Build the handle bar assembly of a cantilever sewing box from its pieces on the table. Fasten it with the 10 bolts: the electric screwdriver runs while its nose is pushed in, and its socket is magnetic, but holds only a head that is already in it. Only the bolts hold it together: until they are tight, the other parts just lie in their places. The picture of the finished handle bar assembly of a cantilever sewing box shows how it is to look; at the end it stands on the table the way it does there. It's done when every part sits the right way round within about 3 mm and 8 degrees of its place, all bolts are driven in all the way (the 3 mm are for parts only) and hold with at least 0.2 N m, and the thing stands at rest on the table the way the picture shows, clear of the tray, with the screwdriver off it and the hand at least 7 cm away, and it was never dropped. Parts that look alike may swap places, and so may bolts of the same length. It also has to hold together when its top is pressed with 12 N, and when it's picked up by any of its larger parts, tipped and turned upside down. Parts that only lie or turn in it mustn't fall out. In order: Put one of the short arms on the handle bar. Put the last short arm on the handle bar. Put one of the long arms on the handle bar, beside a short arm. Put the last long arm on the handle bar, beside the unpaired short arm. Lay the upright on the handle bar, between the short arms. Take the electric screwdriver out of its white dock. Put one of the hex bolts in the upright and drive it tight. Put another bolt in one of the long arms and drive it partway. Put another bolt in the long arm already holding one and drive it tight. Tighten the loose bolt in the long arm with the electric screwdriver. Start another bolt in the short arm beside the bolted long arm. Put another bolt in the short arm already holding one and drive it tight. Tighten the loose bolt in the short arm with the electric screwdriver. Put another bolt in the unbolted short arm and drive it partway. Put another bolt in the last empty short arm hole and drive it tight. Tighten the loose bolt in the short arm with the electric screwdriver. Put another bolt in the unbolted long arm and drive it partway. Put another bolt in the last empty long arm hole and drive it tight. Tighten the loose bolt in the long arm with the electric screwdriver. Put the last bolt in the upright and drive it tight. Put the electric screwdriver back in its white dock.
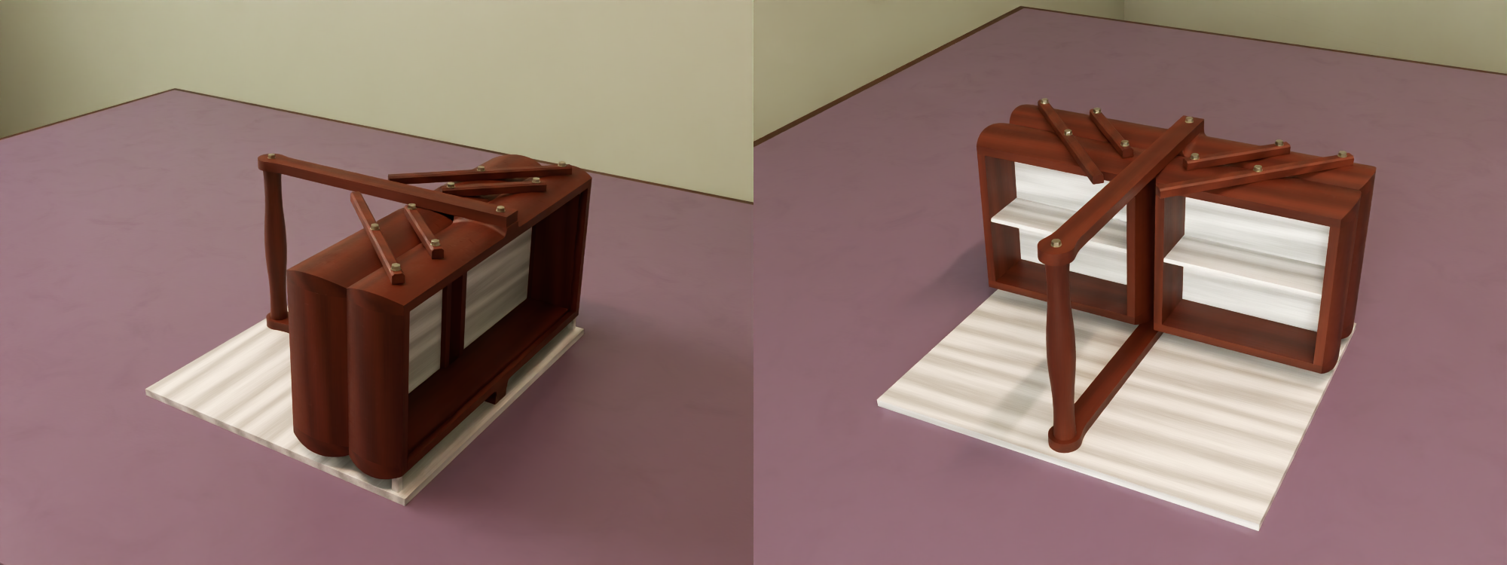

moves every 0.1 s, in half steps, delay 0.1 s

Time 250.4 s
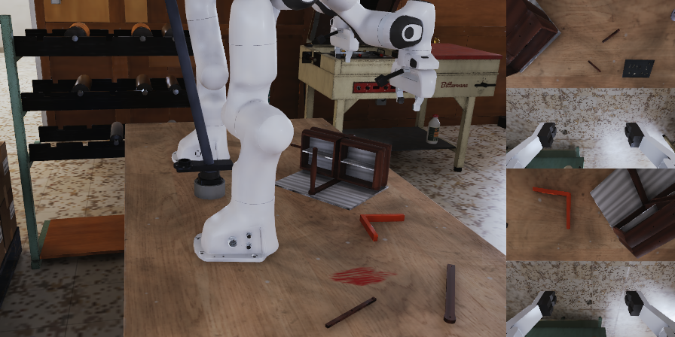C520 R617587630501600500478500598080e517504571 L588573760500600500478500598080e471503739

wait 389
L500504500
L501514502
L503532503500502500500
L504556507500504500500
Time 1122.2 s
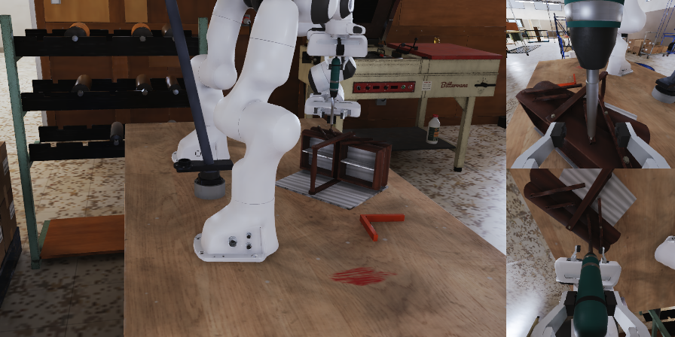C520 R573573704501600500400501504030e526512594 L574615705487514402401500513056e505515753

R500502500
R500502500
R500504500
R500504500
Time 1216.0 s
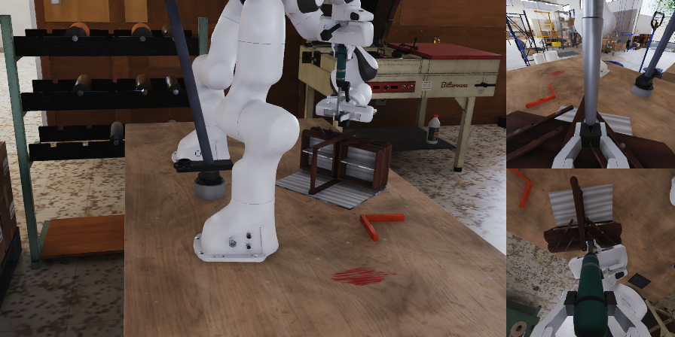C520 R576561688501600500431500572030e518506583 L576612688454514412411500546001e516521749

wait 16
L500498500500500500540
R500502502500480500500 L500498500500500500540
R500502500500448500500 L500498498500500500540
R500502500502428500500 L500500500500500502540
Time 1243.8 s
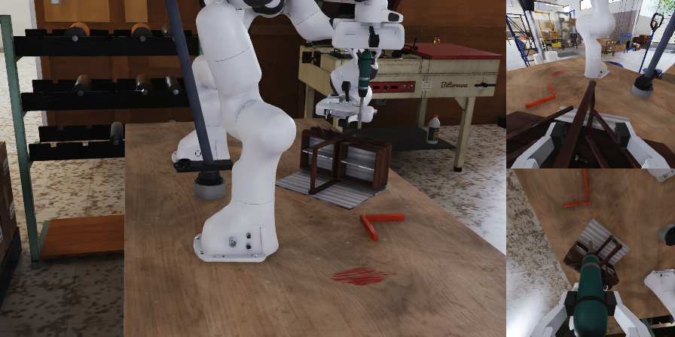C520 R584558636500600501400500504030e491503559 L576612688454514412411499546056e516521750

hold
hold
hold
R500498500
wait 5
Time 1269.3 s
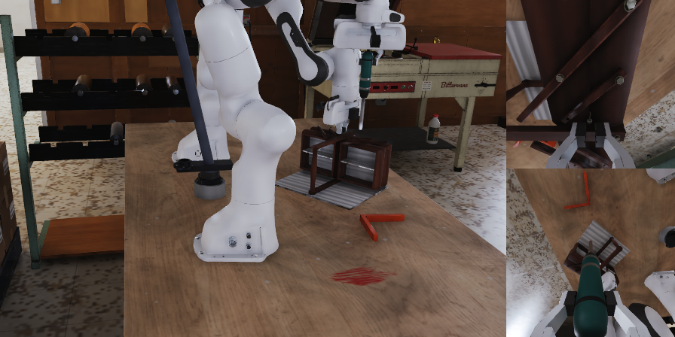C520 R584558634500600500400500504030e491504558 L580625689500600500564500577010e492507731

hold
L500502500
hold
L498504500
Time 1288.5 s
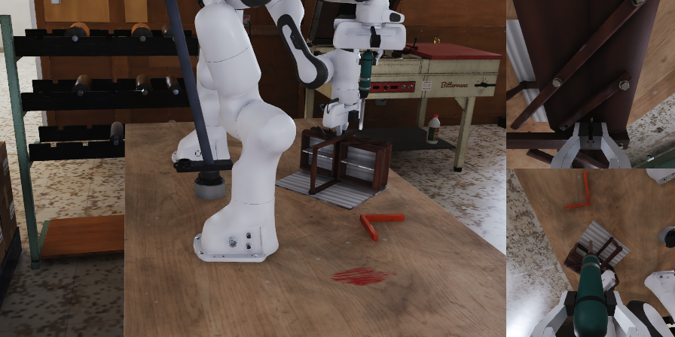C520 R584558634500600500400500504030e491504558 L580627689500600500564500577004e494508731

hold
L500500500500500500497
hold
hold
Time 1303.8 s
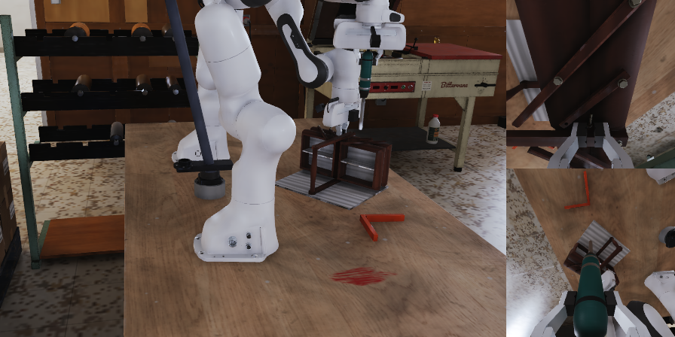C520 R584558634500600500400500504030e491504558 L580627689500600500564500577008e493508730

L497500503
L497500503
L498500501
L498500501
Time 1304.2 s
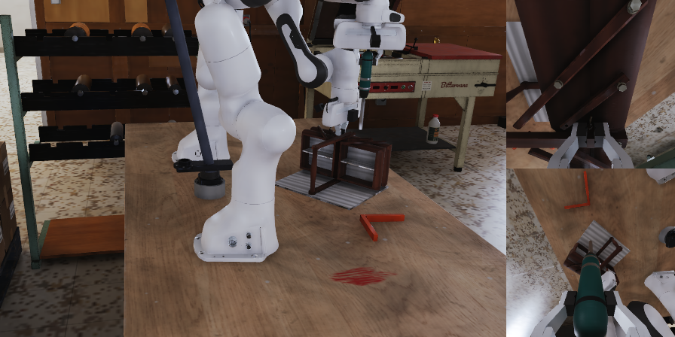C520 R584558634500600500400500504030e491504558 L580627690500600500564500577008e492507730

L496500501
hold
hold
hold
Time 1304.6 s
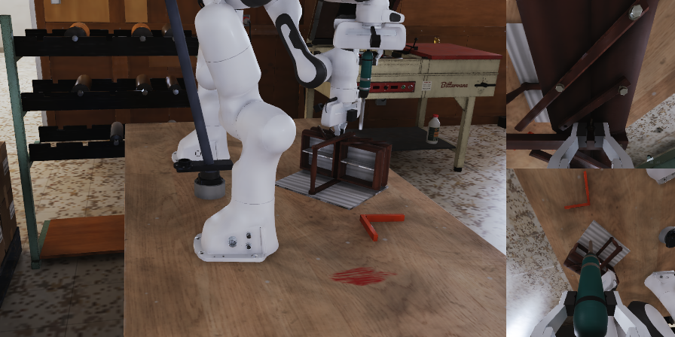C520 R584558634500600500400500504030e491504558 L579627690500600500564500577008e492507730

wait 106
L502500499
hold
L502500499
L500500498
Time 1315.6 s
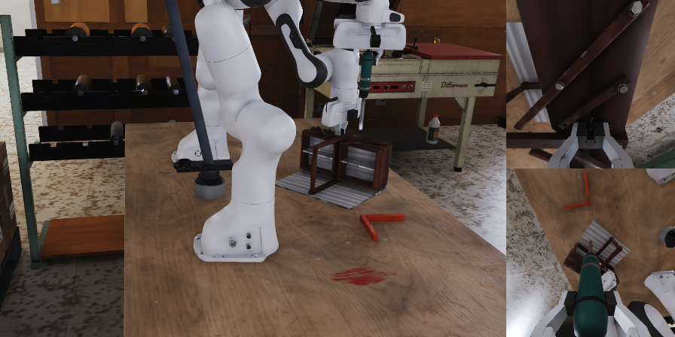C520 R584558634500600500400500504030e491504558 L579627690500600500564500577008e492507730

hold
L500502500
L500504500
hold
L500502500
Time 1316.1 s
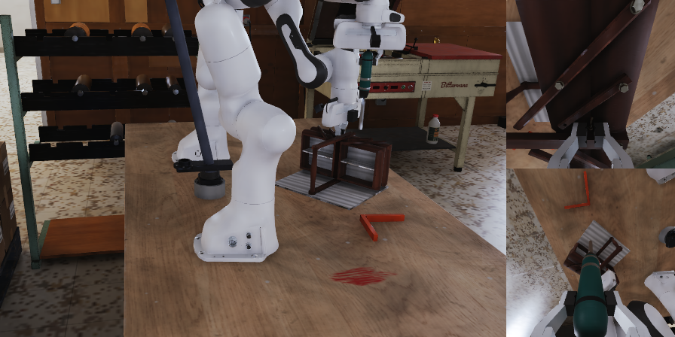C520 R584558634500600500400500504030e491504558 L579627690500600500564500577008e493508730

L500502500
hold
L500502500
hold
hold
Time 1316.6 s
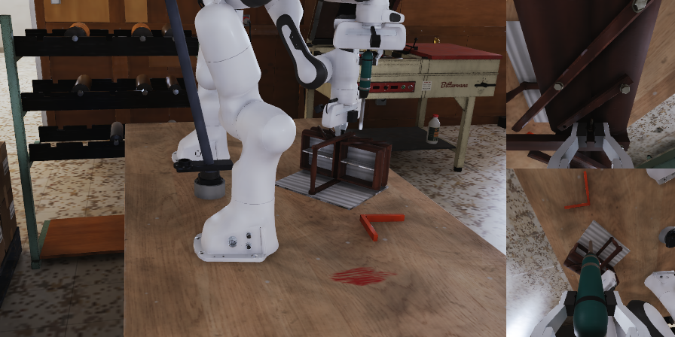C520 R584558634500600500400500504030e491504558 L579627689500600500564500577008e493508730

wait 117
L500500500500500500497
hold
hold
hold
hold
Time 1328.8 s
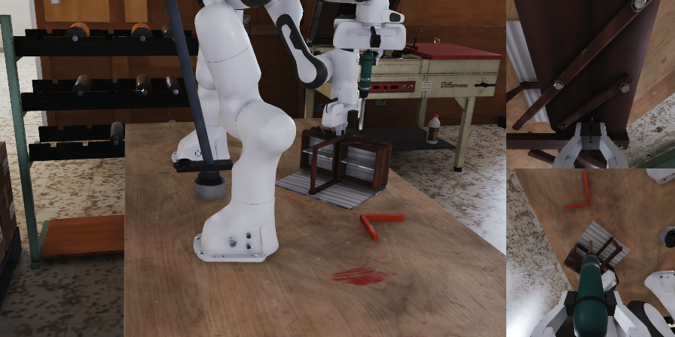C520 R584558634500600500400500504030e491504558 L579627689500600500564500577000e493508730

hold
L500500500
hold
hold
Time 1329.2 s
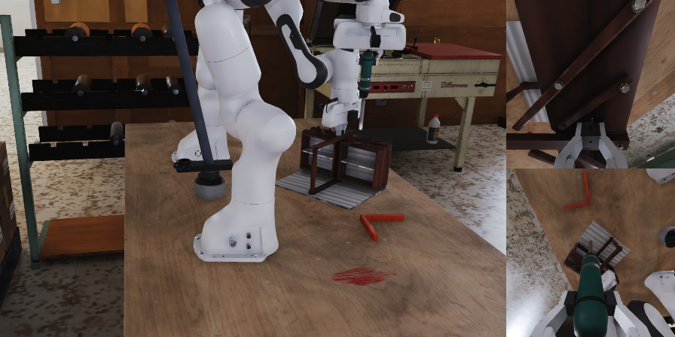C520 R584558634500600500400500504030e491504558 L579627689500600500564500577000e493508730

hold
hold
hold
hold
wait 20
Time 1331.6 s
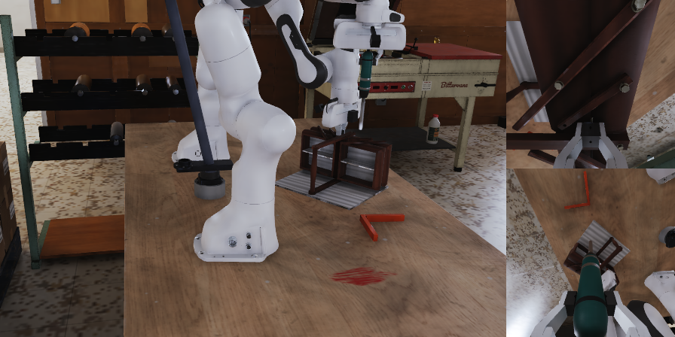C520 R584558634500600500400500504030e491504558 L579627689500600500564500577000e493508730

hold
hold
hold
hold
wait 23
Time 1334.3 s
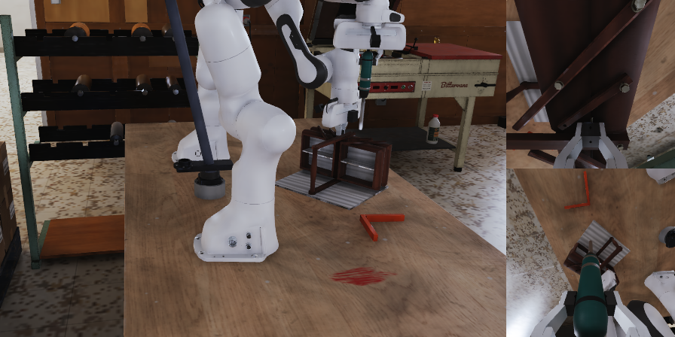C520 R584558634500600500400500504030e491504558 L579627689500600500564500577000e493508730

hold
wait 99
L500498500
L500494500
L500490500
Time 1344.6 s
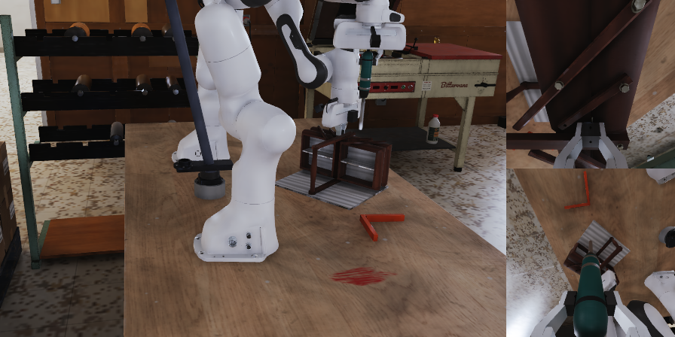C520 R584558634500600500400500504030e491504558 L579627689500600500564500577000e493508730

L500488500
L500488500
L501490502498500501540
L503496505495500505540
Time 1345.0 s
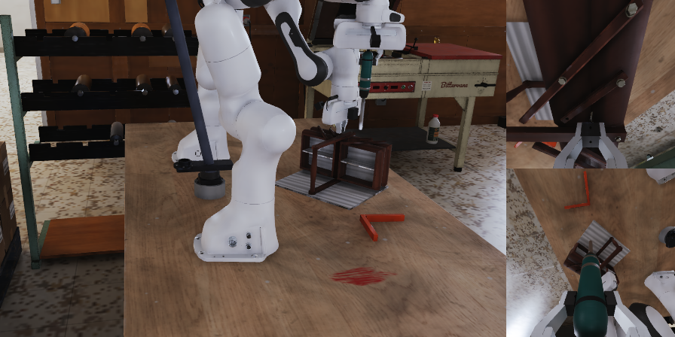C520 R584558634500600500400500504030e491504558 L579624689500600499564500577000e491507730

L506502508489500510540
L510506511484500515540
L511506513482502516530
L509504513482502516500
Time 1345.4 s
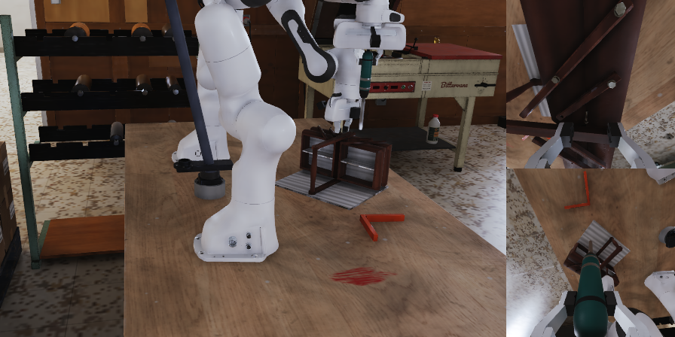C520 R584558634500600500400500504030e491504558 L581625691492599490564512576045e493508731

L507504512484500513500
L508502510489500510500
L505502505494500507500
L503500503497500503500
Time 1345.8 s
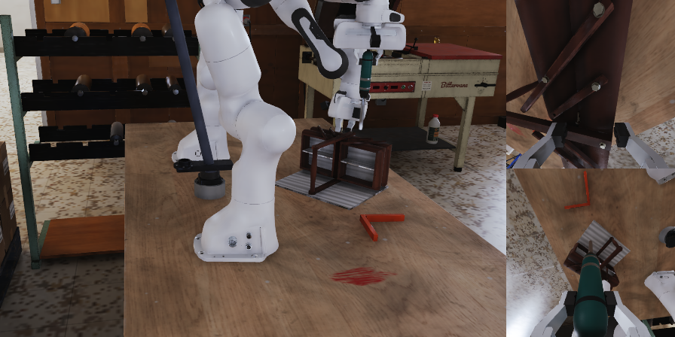C520 R584558634500600500400500504030e491504558 L583626693483597481563526573054e497509733

hold
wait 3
L500502500
L500504500
L498508500
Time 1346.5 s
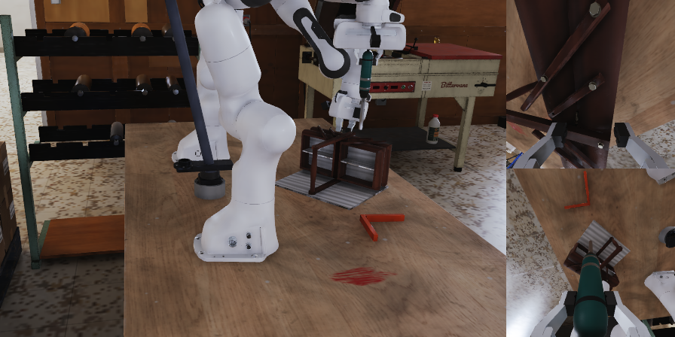C520 R584558634500600500400500504030e491504558 L583626694483596480563527573054e498509734

L500508500
L500506500
L500504500
L500504500
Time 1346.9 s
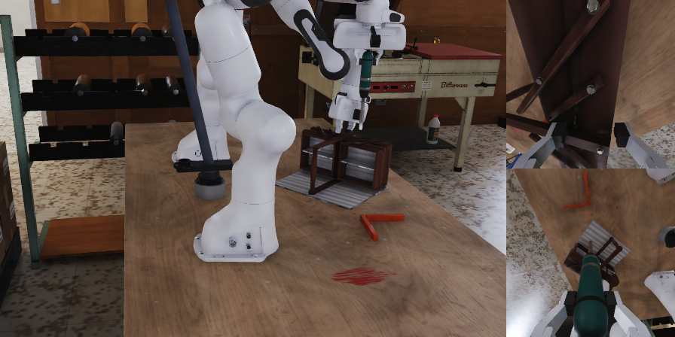C520 R584558634500600500400500504030e491504558 L583627694482596480563527573054e499510734

hold
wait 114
L500500498
hold
L500504498
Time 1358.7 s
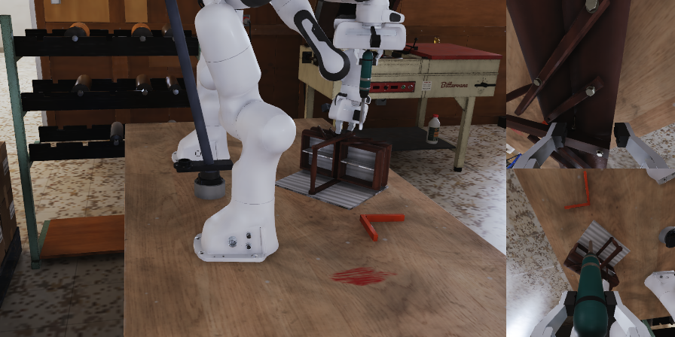C520 R584558634500600500400500504030e491504558 L583628694482596480563527573054e499510734

hold
L500506500
hold
L498504500
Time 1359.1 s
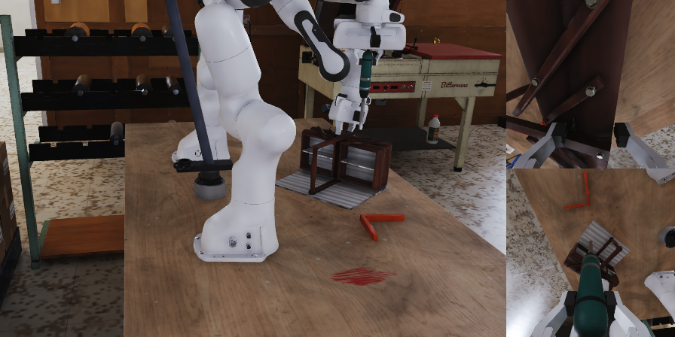C520 R584558634500600500400500504030e491504558 L583628693483596480563527573054e500510734

L500502500
L500502500
L500502500
L500502500
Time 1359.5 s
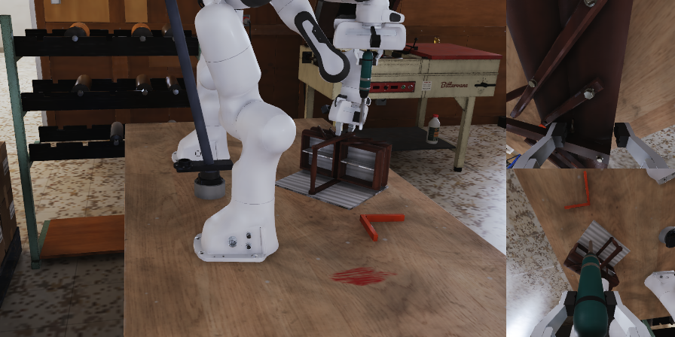C520 R584558634500600500400500504030e491504558 L583629693483596480563527573054e500510734

L500504500
hold
L500502500
L500502500
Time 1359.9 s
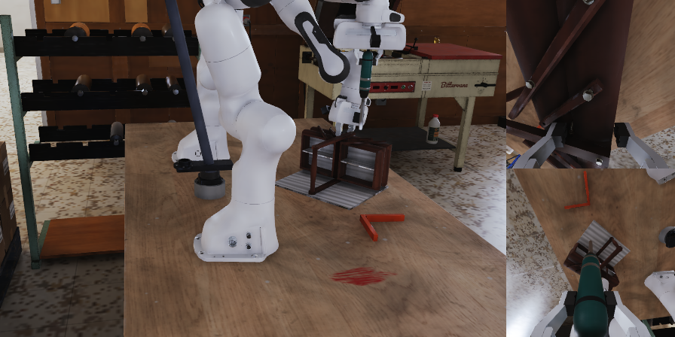C520 R584558634500600500400500504030e491504558 L583630693482596480563527573054e500511734

hold
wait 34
L500500502
L501500502
L503498503502498499500
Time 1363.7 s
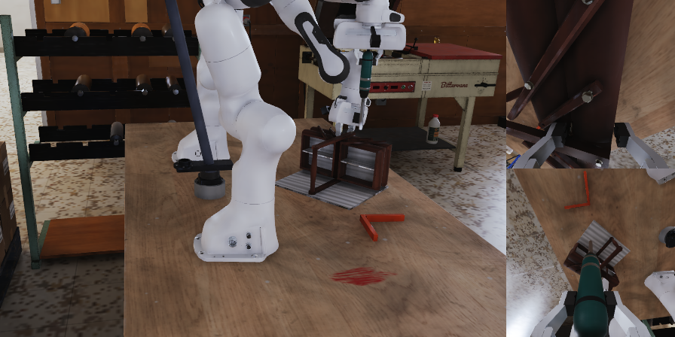C520 R584558634500600500400500504030e491504558 L583630694482596480563527573054e501511734

L503498503503500497500
hold
hold
hold
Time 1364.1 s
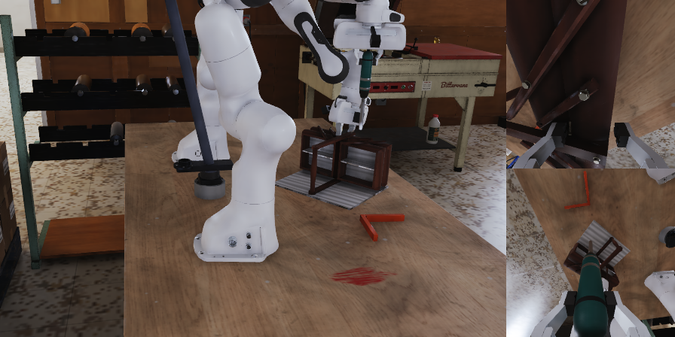C520 R584558634500600500400500504030e491504558 L583630694484597481563525573054e500510734

hold
hold
hold
hold
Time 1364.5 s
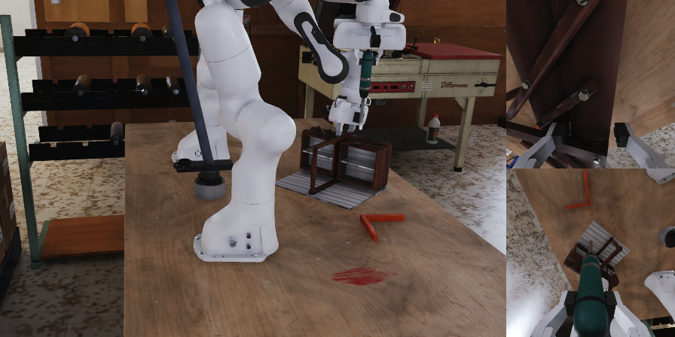C520 R584558634500600500400500504030e491504558 L583630694484597481563525573054e500510734

hold
hold
hold
hold
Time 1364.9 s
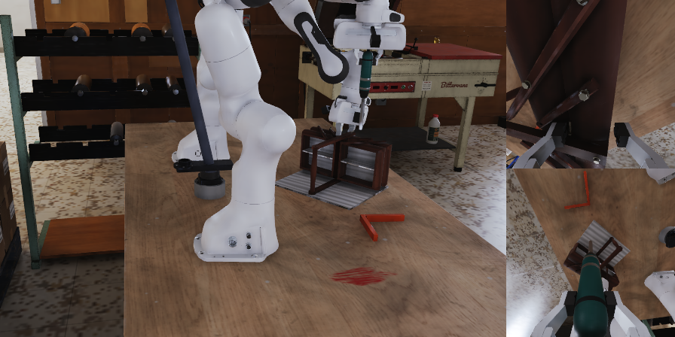C520 R584558634500600500400500504030e491504558 L583630694484597481563525573054e500510734

hold
hold
hold
hold
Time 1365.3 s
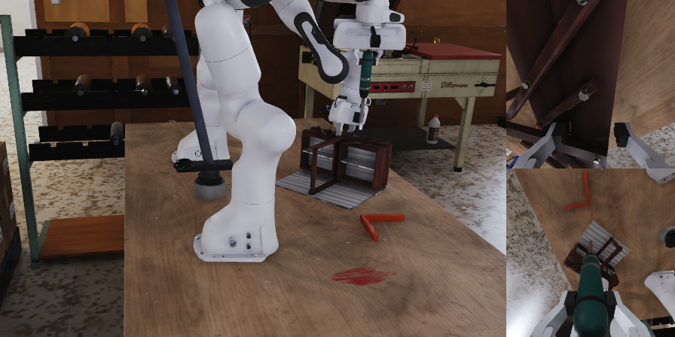C520 R584558634500600500400500504030e491504558 L583630694484597481563525573054e500510734

hold
hold
hold
hold
